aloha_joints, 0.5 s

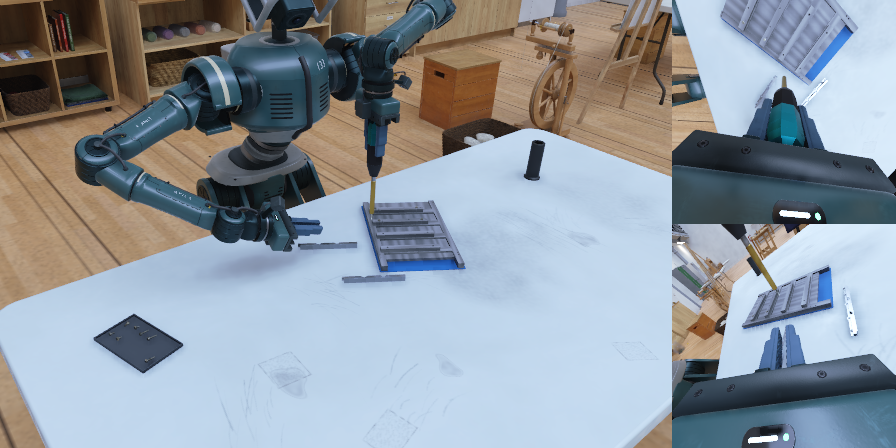R joints 56 75 -85 115 -18 34 -88, 384 -146 858, 17 95 -27, 93 -25 -27, 8. L joints 130 11 -111 92 -51 79 -30, 410 -4 1027, 1 0 -100, 99 -17 1, 33. Torso joints 310. Base. Camera 1356 -874 1575, -67 54 -50, 62 79 3
[2.268, 0.193, -1.938, 1.608, -0.883, 1.385, -0.519, 0.30, 0.977, 1.301, -1.487, 2.007, -0.315, 0.598, -1.531, 0.07, 0.310, 0.000, 0.000, 0.000]

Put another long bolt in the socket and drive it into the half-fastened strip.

[2.233, 0.460, -2.046, 1.680, -0.997, 1.391, -0.713, 0.00, 1.158, 1.415, -1.574, 1.987, -0.532, 0.724, -0.949, 0.08, 0.310, 0.000, 0.000, 0.000]
